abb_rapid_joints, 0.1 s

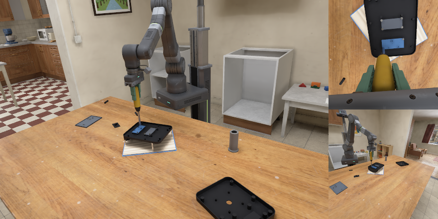R joints -40 35 80 -2 65 -82, 495 277 232, 1 -2 -100, 84 54 0, 34. Torso joints 449. Base. Camera 931 1305 630, -46 -79 -40, -85 53 -8
MoveAbsJ [-40.3,34.8,80.1,-1.8,65.4,-81.9], vmax, fine, tool0;
g_MoveTo 33.6;
Set_torso [448.9];
Set_base [0.0,0.0,0.0];

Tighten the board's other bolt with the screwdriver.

MoveAbsJ [-40.3,34.8,80.1,-1.9,65.3,-81.9], vmax, fine, tool0;
g_MoveTo 0.0;
